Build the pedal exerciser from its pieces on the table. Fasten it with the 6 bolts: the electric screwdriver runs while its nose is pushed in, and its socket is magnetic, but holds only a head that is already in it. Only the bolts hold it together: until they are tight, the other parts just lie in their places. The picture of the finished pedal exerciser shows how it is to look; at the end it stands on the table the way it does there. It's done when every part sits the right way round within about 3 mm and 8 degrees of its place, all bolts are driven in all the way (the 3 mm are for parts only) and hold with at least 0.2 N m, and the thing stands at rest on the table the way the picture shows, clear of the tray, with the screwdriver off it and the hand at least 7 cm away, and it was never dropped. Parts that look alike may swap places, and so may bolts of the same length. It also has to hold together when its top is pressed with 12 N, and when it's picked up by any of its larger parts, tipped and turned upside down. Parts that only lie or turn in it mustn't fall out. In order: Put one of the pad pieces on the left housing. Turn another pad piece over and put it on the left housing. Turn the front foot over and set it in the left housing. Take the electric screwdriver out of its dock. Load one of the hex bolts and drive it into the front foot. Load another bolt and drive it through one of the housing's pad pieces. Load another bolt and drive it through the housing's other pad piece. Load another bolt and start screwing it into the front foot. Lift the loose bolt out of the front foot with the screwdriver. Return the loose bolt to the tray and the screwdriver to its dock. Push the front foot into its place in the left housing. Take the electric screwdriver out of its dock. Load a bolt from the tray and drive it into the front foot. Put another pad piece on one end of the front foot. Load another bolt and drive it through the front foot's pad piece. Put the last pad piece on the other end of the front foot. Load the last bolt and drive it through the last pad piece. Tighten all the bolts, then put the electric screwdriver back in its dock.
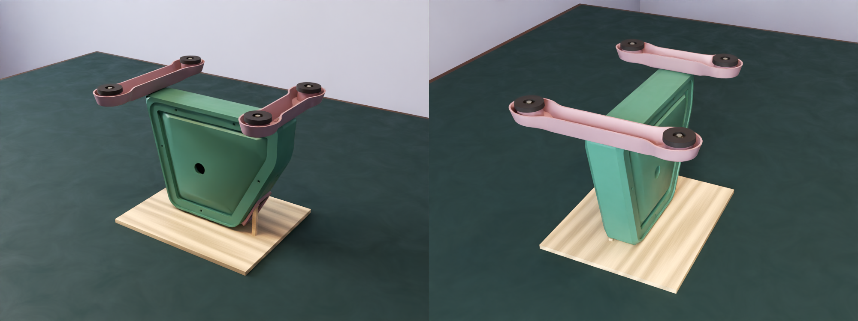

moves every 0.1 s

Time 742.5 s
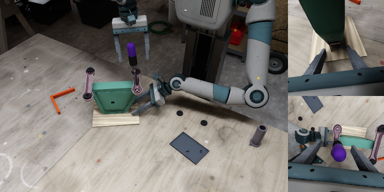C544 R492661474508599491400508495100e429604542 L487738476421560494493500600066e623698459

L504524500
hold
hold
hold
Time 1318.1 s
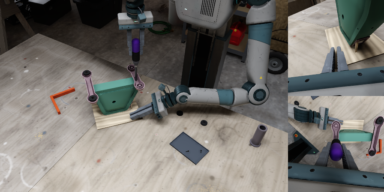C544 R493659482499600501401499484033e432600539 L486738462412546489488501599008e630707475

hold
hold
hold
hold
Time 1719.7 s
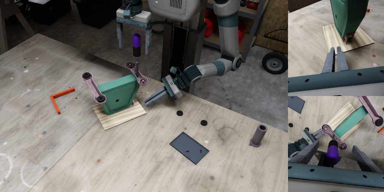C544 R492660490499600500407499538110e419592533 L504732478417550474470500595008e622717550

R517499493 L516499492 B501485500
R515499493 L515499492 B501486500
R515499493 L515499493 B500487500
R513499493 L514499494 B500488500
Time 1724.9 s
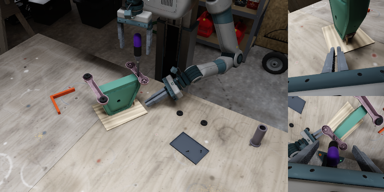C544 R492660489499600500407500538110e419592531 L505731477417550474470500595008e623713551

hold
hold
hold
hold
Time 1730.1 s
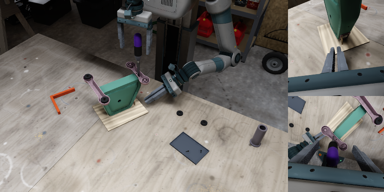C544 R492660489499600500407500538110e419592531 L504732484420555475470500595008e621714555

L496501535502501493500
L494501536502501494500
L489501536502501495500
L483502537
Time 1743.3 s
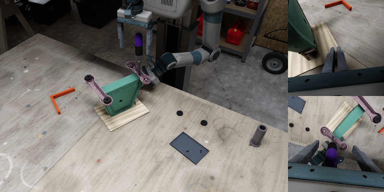C544 R492660490499600500407500538110e419592531 L480738506422558476471500596008e598719573

hold
hold
hold
hold
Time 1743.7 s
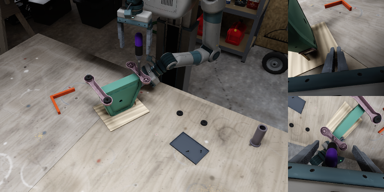C544 R492660490499600500407500538110e419592531 L480738506422558476471500596008e598719573

hold
hold
hold
hold
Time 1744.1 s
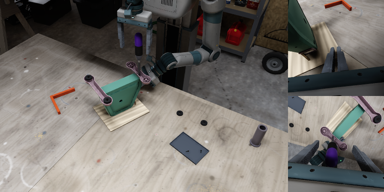C544 R492660490499600500407500538110e419592531 L480738506422558476471500596008e598719573

hold
hold
hold
hold
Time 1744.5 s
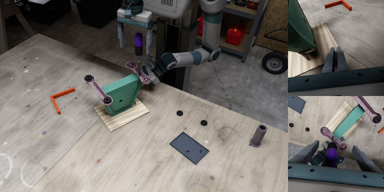C544 R492660490499600500407500538110e419592531 L480738506422558476471500596008e598719573

hold
hold
hold
hold
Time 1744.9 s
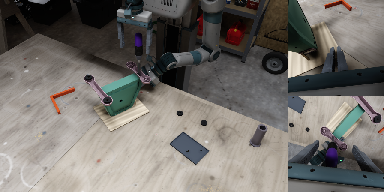C544 R492660490499600500407500538110e419592531 L480738506422558476471500596008e598719573

hold
hold
hold
hold
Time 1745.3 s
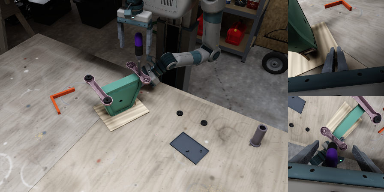C544 R492660490499600500407500538110e419592531 L480738506422558476471500596008e598719573

hold
hold
hold
hold
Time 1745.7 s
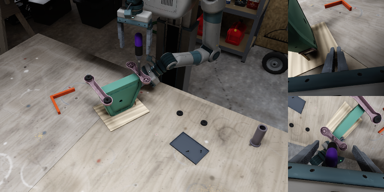C544 R492660490499600500407500538110e419592531 L480738506422558476471500596008e598719573

hold
hold
hold
hold
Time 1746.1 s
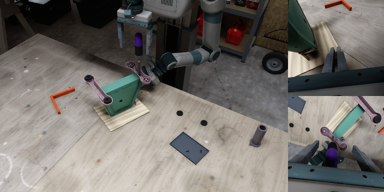C544 R492660490499600500407500538110e419592531 L480738506422558476471500596008e598719573

hold
hold
hold
hold
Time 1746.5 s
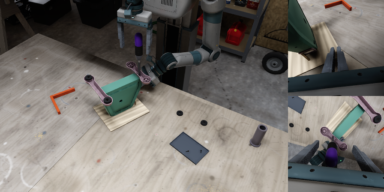C544 R492660490499600500407500538110e419592531 L480738506422558476471500596008e598719573

hold
hold
hold
R500500500500501500490
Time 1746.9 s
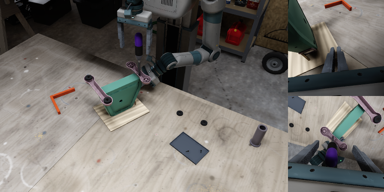C544 R492660490499600500407500538110e419592531 L480738506422558476471500596008e598719573

R500500501500503500500
R501500501499508500500
R502500502499516500500
R504499502498524500500
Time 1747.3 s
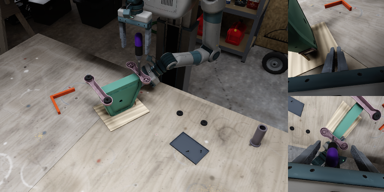C544 R493660490499600499410500544100e419592531 L480738506422558476471500596008e598719573

R505499504498533499500
R506499505498538499500
R506499506498542498500
R506499506498543498500
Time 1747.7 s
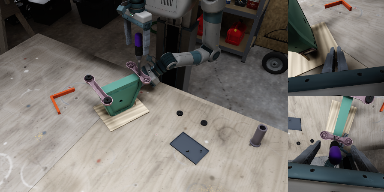C544 R494660491500600497433502574100e419590532 L480738506422558476471500596008e598719573

R505498504498541498500e501488503
R504498503498536498500
R504499502498528498500
R503500502499520499500
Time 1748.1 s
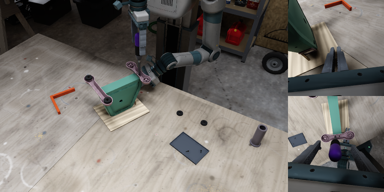C544 R496659492500600495468505595100e420586532 L480738506422558476471500596008e598719573

R501500501499512499500
hold
hold
hold
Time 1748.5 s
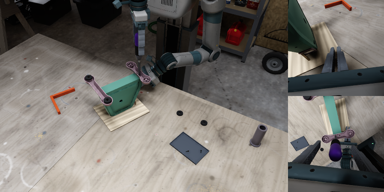C544 R496659492500600494479506598100e420586533 L480738506422558476471500596008e598719573

hold
hold
hold
hold
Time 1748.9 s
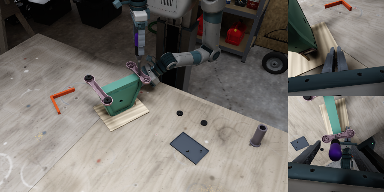C544 R496659492501600494479506598100e420586533 L480738506422558476471500596008e598719573

hold
hold
hold
hold
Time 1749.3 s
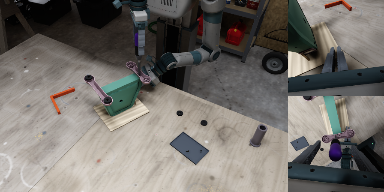C544 R496659492501600494479506597100e420586533 L480738506422558476471500596008e598719573

hold
hold
hold
hold
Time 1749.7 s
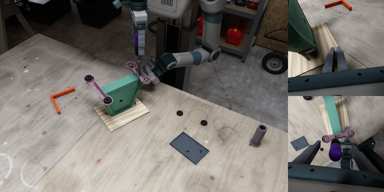C544 R496659492501600494479506597100e420586533 L480738506422558476471500596008e598719573

hold
hold
hold
hold
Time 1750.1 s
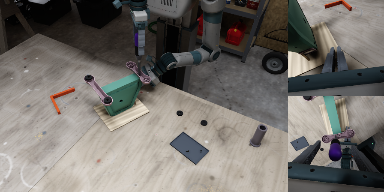C544 R496659492501600494479506597100e420586533 L480738506422558476471500596008e598719573

hold
hold
hold
hold
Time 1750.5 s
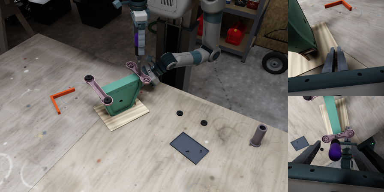C544 R496659492500600494479506597100e420586533 L480738506422558476471500596008e598719573

hold
hold
hold
hold
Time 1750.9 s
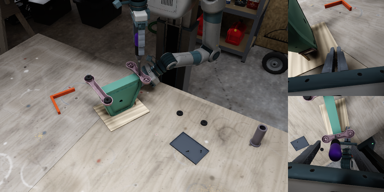C544 R496659492500600494479506597100e420586533 L480738506422558476471500596008e598719573

hold
hold
hold
hold
